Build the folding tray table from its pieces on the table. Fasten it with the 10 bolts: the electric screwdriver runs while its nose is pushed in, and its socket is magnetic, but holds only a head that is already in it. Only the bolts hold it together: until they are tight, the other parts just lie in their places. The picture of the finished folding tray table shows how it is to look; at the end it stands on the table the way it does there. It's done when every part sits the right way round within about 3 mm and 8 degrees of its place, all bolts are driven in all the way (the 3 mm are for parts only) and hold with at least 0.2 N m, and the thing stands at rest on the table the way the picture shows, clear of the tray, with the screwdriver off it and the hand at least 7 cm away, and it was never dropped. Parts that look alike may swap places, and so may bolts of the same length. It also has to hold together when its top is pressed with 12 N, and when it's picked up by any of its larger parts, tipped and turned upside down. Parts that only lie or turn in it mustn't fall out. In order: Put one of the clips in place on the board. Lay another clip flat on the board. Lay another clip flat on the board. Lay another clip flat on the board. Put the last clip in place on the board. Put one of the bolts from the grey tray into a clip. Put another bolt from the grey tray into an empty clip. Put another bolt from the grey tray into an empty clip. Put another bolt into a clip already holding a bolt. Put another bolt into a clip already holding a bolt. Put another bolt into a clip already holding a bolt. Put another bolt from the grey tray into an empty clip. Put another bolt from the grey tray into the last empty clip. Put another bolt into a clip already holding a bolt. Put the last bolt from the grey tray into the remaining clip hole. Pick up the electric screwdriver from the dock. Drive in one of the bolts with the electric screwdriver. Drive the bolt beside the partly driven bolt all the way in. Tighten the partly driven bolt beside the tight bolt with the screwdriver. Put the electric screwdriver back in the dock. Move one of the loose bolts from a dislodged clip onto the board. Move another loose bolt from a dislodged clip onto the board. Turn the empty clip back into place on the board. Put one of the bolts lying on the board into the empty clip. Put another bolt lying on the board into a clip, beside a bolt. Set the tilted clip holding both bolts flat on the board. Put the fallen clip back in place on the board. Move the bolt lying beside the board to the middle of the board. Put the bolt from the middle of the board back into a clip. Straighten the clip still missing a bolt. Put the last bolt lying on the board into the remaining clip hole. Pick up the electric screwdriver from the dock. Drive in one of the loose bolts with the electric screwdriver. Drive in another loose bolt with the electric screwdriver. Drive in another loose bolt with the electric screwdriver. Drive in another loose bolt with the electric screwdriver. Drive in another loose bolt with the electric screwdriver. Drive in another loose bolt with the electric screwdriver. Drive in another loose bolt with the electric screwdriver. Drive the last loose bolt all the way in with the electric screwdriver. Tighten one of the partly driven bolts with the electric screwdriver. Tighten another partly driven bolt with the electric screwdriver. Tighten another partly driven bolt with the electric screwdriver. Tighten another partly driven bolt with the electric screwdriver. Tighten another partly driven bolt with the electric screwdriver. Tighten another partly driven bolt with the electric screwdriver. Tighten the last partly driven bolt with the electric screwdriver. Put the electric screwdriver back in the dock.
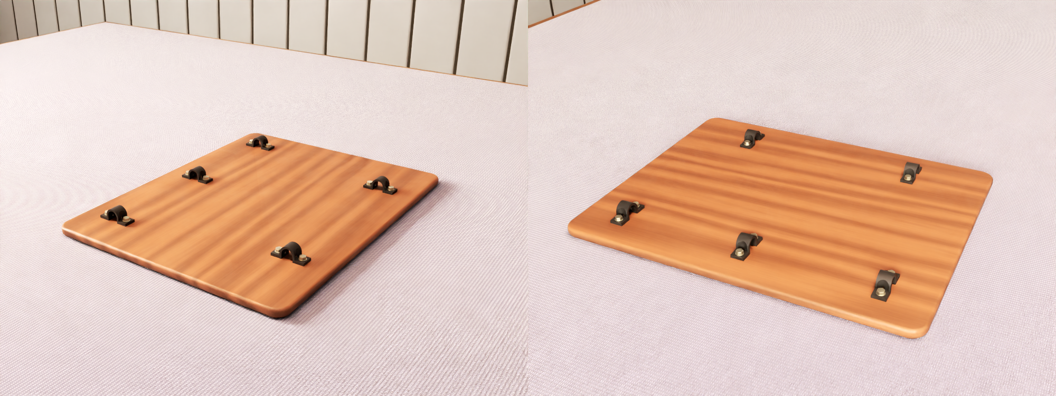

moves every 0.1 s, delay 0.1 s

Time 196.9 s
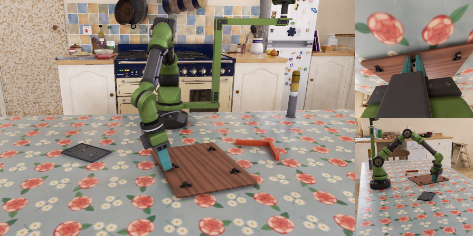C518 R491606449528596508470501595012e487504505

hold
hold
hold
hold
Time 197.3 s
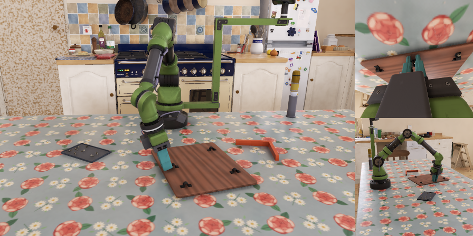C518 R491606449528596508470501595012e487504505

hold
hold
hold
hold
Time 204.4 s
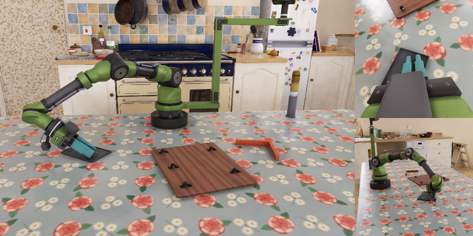C518 R427605473580560499499500400012e444536504

R500503500
R500504500
R500500500500500500500
hold
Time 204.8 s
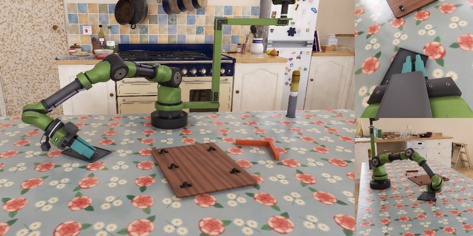C518 R427605473580560499499500400012e444537504

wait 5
R500500500500500500488
hold
hold
hold
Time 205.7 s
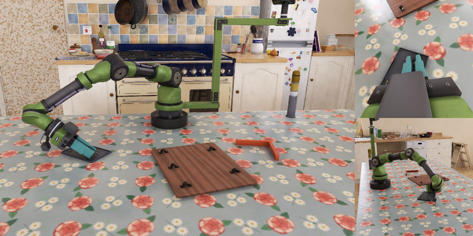C518 R427605473580560499499500400006e444537504

hold
hold
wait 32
R500497500
R500493500
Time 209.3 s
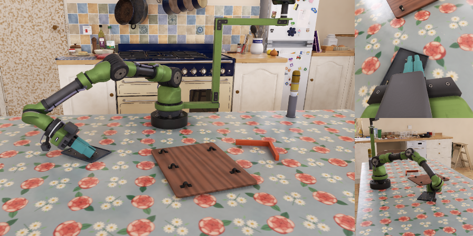C518 R427605473580560499499500400006e444536504

R500484500
R500474500
R502472497497497501500
R504477493494493502500
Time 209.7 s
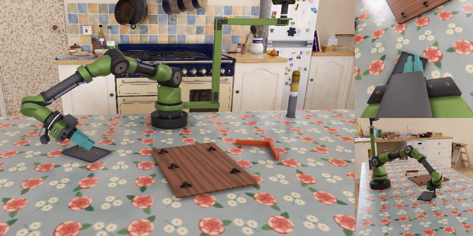C518 R427596472579561499500498400006e445530505

R508487487488487503500
R512496481482481504500
R518502476476475505500
R523503473473470506500
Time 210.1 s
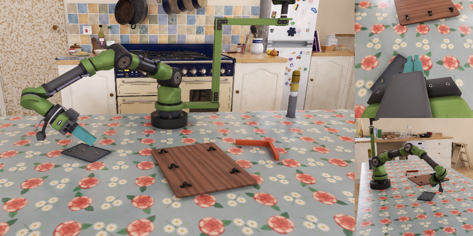C518 R432593465575566504527475407006e449527504

R525502472472467506500
R526501473472466506500
R527501474472465505500
R528501474473465504500
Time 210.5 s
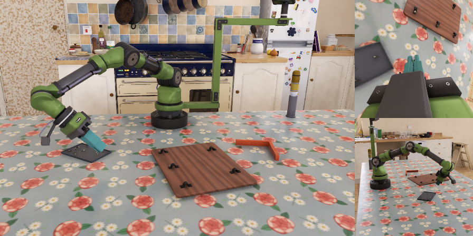C518 R443594453565575511569448449006e456525501

R528501475474464504500
R530502476475463503500
R531501476476463503500
R531500476477462502500
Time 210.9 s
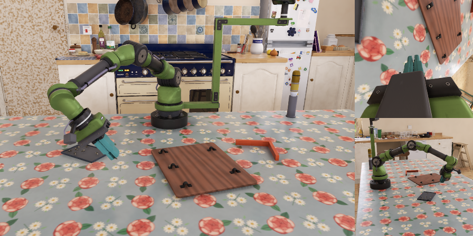C518 R456594442554583514583445512006e463523498

R532500477478462502500
R534500479478461502500
R536499480479461502500
R537500480480460502500
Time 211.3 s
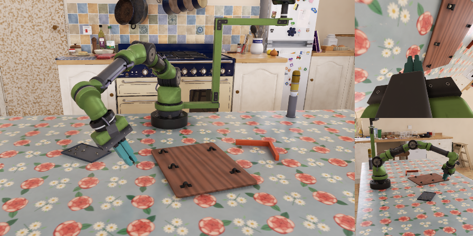C518 R470594433542590514560461570006e471523496

R537501481481460502500
R538501483482460502500
R538501484483461502500
R537502485485462502500
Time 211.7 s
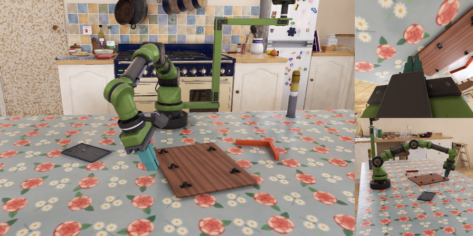C518 R486595425531594511508486599006e480523493

R530502488488468502500
R522502492491476501500
R513508496494486501500
R506515498497493500500
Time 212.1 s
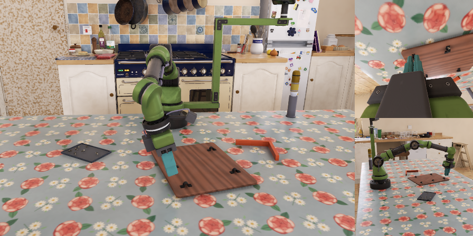C518 R496596421525597508472499596006e485525492

R503515499
R500512500
R499506500
R499503501500500501500
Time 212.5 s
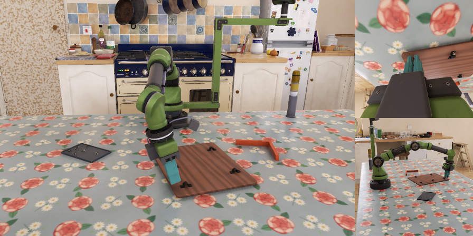C518 R497601421525596508470500595006e485527491

hold
hold
hold
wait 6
R502501500
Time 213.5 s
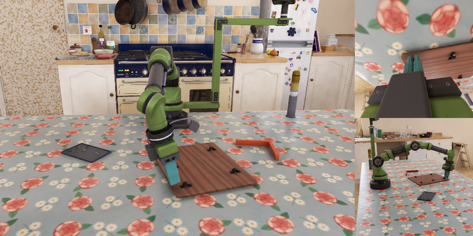C518 R496602421524597508470500595006e485527492

R504502501
R505503502
R504503501
R504504501
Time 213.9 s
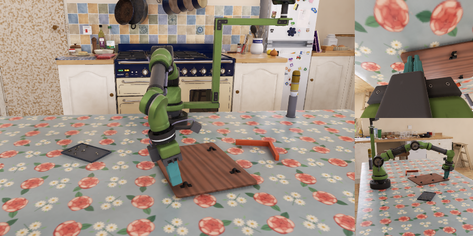C518 R498603421524597508470500595006e486526492

R504504501
R503504501
R502503501
R501502501
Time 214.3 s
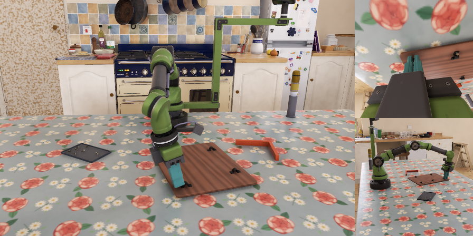C518 R499604422524597508470500595006e487526492

R500502500
hold
R500502500
R500502500
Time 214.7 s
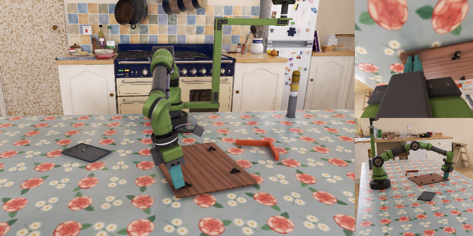C518 R500605422524597508470500595006e487527491

R500502500
R500502500
R500502500
R500502500
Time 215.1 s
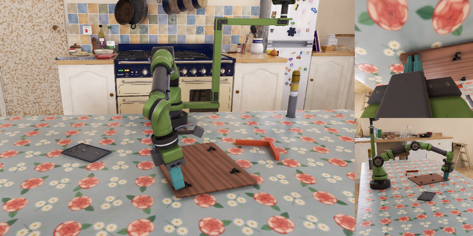C518 R500606422524597508470500595006e487527491

R500502500
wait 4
Re504500500
hold
R499502501500500500500
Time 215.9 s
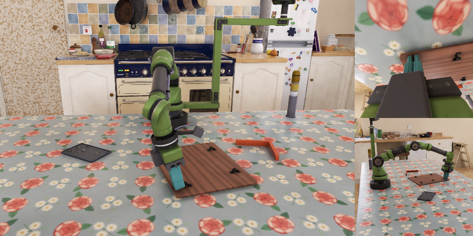C518 R500606422525597508470500595006e487527491

R499502502
hold
R500502501500500500515
R500502500500500500507
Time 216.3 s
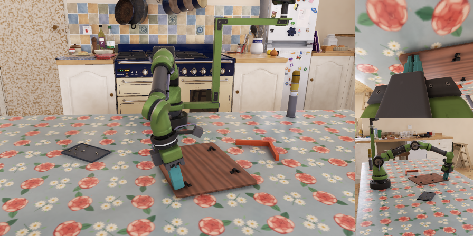C518 R499606422525597507470500595006e487526492

hold
R500502501
hold
hold
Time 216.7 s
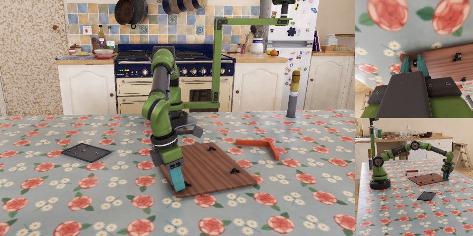C518 R499606422525597508470500595016e487526492

hold
hold
hold
hold
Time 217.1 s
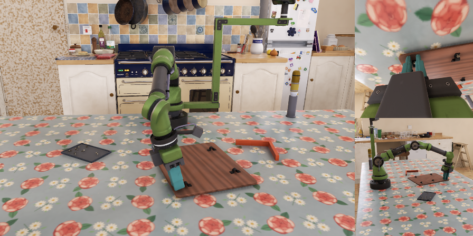C518 R499606422524597508470500595013e487526492

hold
Re505502499
hold
hold
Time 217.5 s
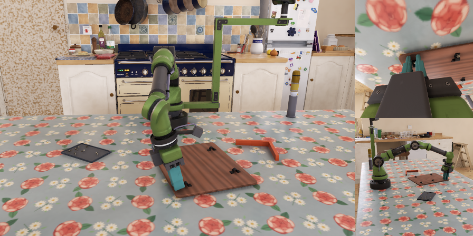C518 R499606422524597508470500595013e488526491

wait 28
R501501500
R501498500
R500492500
R499482500
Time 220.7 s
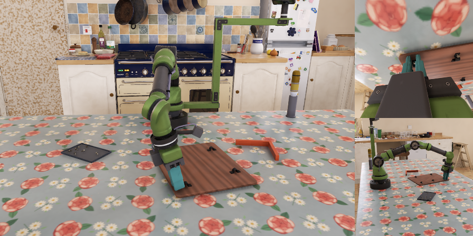C518 R499606422525597508470500595013e489526492

R498476500499499501500
R495479503495498503500
R489486507491495506500
R481493513485491511500
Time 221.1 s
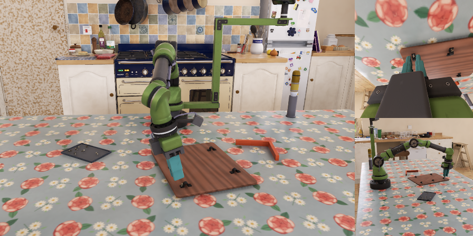C518 R498598422523597505468503595013e489520494

R473498517480488516500
R465499522477484522500
R459498526477481527500
R459498528481479530500
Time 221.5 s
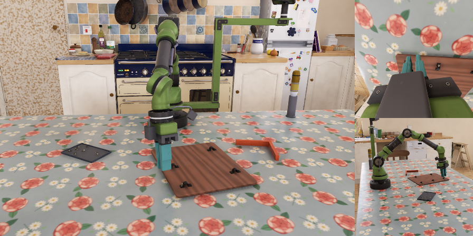C518 R485596431497597476446518582013e493496513

R462498529485479531500
R466498528491481529500
R470498526496483526500
R470499525500484524500
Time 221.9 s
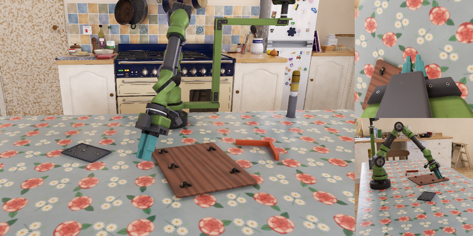C518 R470595443469583454420503560013e508492522

R465499528506481525500
R461498531511477526500e537518500
R460499534517474523500
R464501534521474516500
